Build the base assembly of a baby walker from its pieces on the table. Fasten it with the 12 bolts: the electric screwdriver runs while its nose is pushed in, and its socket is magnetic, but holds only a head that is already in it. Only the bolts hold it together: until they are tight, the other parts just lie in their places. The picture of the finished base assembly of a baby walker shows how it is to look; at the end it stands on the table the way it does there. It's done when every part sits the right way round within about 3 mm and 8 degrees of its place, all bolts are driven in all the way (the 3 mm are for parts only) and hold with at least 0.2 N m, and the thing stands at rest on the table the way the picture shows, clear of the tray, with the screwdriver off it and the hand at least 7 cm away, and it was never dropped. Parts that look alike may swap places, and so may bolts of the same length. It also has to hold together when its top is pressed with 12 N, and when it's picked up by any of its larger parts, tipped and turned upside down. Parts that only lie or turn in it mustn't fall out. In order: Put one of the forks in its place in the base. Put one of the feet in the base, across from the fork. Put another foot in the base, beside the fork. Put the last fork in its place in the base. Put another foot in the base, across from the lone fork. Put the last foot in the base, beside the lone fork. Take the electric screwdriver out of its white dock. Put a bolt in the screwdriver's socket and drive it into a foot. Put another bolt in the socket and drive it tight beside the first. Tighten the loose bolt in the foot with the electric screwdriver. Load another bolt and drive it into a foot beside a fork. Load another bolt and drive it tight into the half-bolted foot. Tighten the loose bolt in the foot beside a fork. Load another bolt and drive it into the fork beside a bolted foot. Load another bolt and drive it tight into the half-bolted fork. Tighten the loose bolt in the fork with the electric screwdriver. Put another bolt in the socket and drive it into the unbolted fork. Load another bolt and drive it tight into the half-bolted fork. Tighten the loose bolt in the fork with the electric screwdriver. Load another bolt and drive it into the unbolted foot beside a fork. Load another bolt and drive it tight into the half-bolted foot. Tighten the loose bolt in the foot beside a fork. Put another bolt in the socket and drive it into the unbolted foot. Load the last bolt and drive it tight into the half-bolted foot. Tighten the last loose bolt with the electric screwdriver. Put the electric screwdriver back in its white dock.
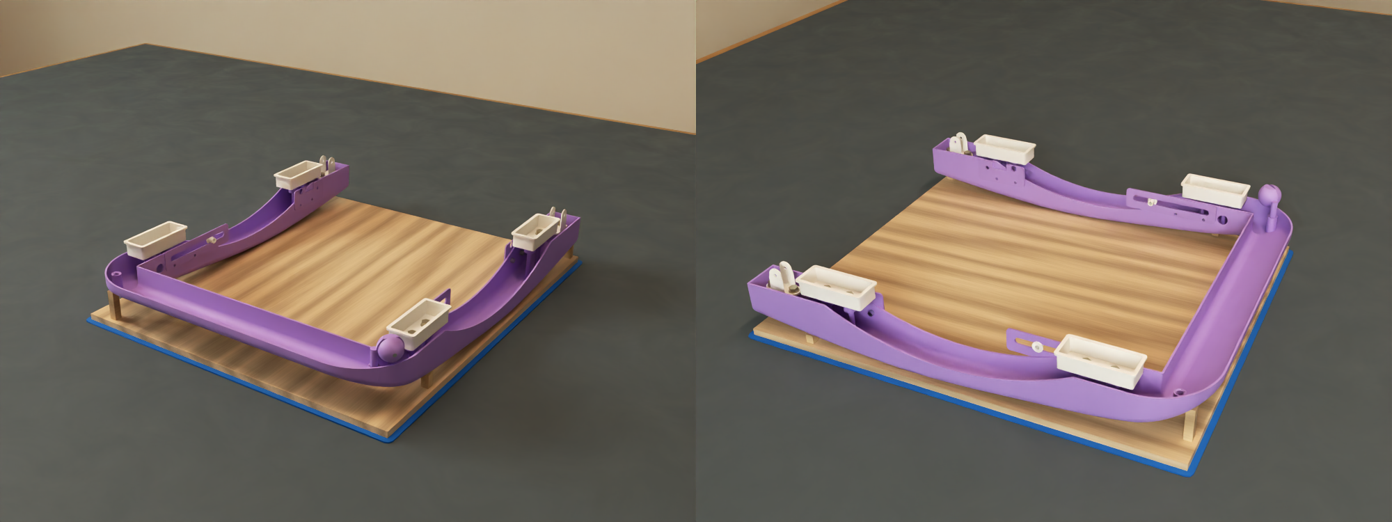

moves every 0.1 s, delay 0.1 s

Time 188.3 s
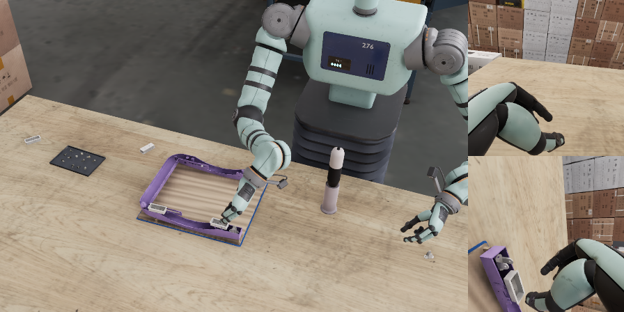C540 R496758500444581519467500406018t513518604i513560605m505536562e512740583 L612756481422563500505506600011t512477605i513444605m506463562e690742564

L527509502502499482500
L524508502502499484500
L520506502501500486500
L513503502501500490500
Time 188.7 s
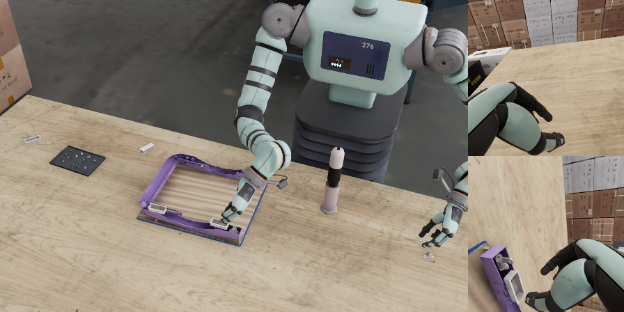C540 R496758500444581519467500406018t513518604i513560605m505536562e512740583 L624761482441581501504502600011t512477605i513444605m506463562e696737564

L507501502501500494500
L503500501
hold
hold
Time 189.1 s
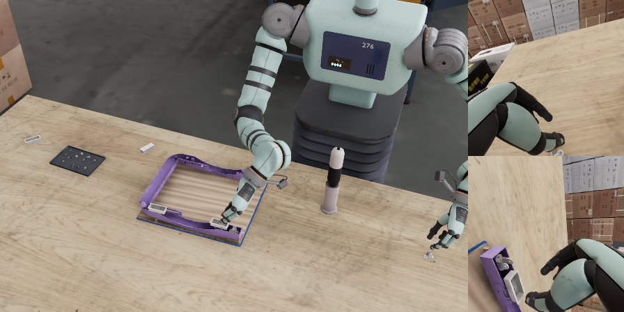C540 R496758500444581519467500406018t513518604i513560605m505536562e512740583 L629763482450586502504500600011t512477605i513444605m506463562e698734563

hold
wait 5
Le492509503
Le483518508
Le478521509
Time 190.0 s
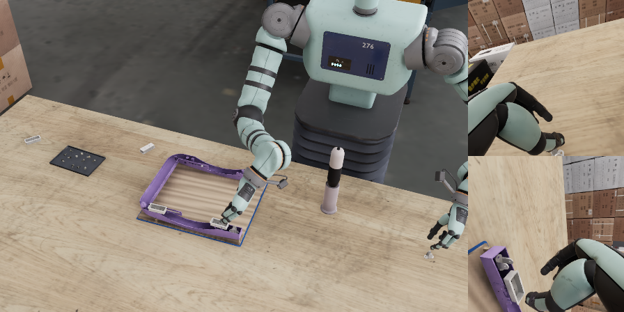C540 R496758500444581519467500406018t513518604i513560605m505536562e512740583 L629763482450586502504500600011t512477605i513444605m506463562e697736563

Le481517507
hold
hold
hold
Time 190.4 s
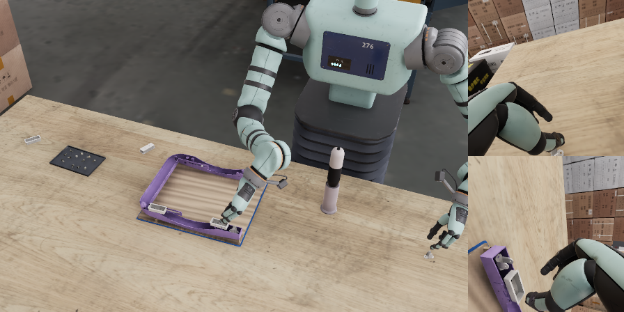C540 R496758500444581519467500406018t513518604i513560605m505536562e512740583 L629763482450586502504500600011t512477605i513444605m506463562e690742567

hold
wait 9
B500495500
B499482500
B498467500
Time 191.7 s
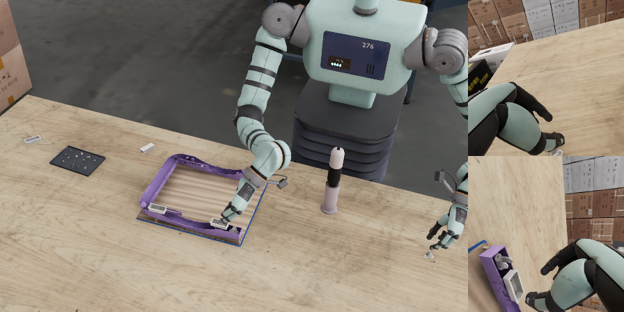C540 R495757500444580519467500406018t513518604i513560605m505536562e511740584 L628763482449586502504500600011t512477605i513444605m506463562e689742567

B497458500
B497458501
B498468501
B499483500
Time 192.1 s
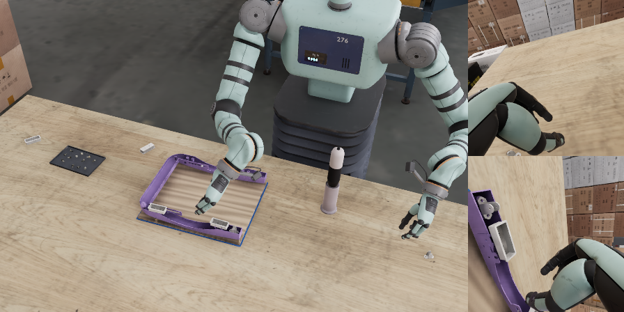C540 R477758509445581519467500406018t513518604i513560605m505536562e496740591 L610762491450587502504500600011t512477605i513444605m506463562e675743574

hold
hold
hold
hold
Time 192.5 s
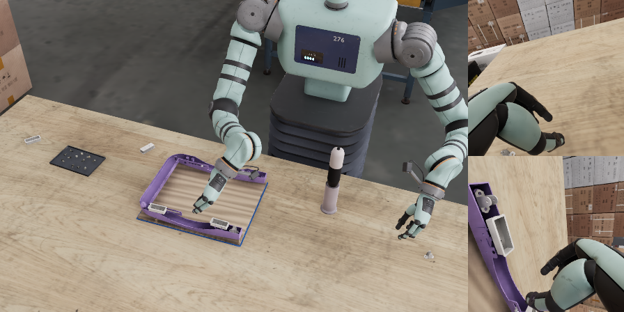C540 R478757509444581519467500405018t513518604i513560605m505536562e493740592 L610763491449586502504500600011t512477605i513444605m506463562e671742576

hold
hold
hold
hold
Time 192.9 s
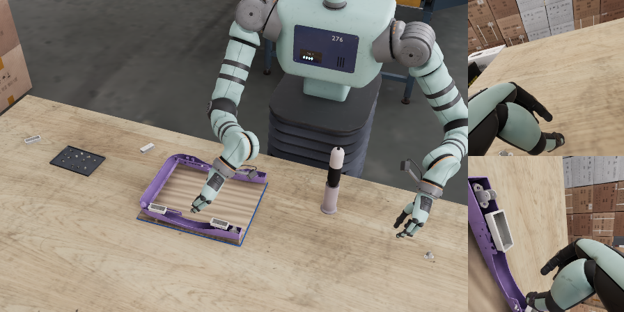C540 R476758509444581519467500406018t513518604i513560605m505536562e492740593 L609763492450587502504500600011t512477605i513444605m506463562e671742576

R501498501
hold
hold
hold
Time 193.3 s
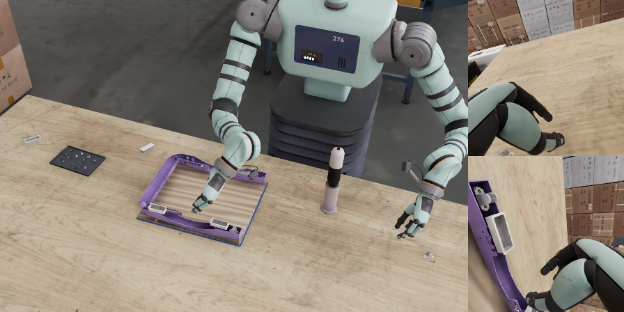C540 R477757509444581519467500406018t513518604i513560605m505536562e492740593 L609763491450586502504500600011t512477605i513444605m506463562e671742576

R499499501
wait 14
L499498501500501500500
L497499502499503499500
L494500503499506498500
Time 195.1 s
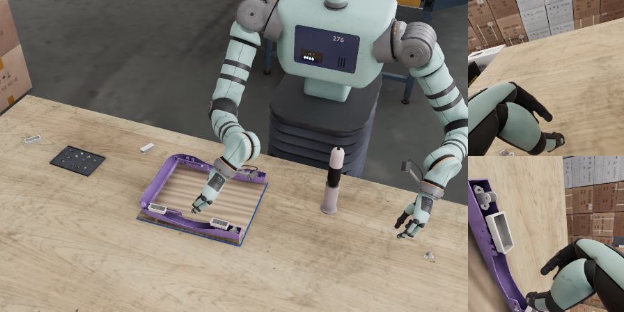C540 R477758509444581519467500406018t513518604i513560605m505536562e492740593 L609763491450586502505500600011t512477605i513444605m506463562e671742576

L491500504498509498500
L488500504497512497500
L486501506497515497500
L485502507497517496500
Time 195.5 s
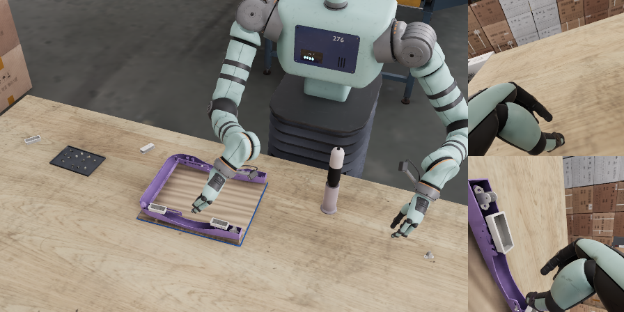C540 R477758509444581519467500406018t513518604i513560605m505536562e492740593 L606764493454588506518502598011t512477605i513444605m506463562e672741573

L484502507497517496500
L484501506496517496500
L484500506496518497500
L484499506496518498500
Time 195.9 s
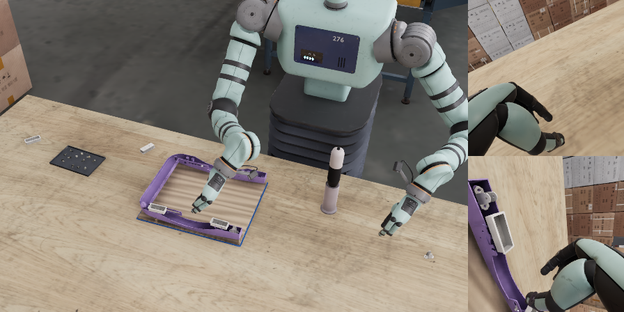C540 R477758509444581519467500406018t513518604i513560605m505536562e492740593 L599766496462592513543505590011t512477605i513444605m506463562e672739568

L485498506495517498500e494499488
L485498507495517498500
L484498507495517498500
L484498507495517498500
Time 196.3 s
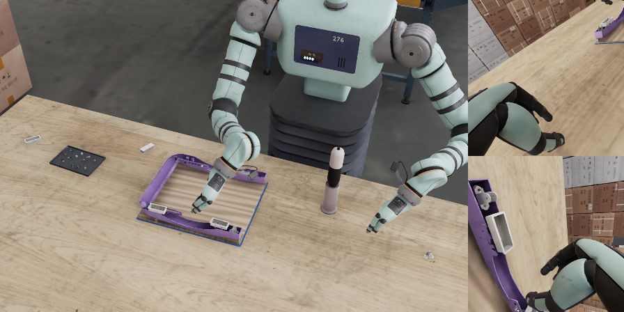C540 R477758509444581519467500406018t513518604i513560605m505536562e492740593 L591766499470594516568510572011t512477605i513444605m506463562e670737561

L485498507495517499500
L486498506495517499500
L487498506495518499500
L488498507495518499500
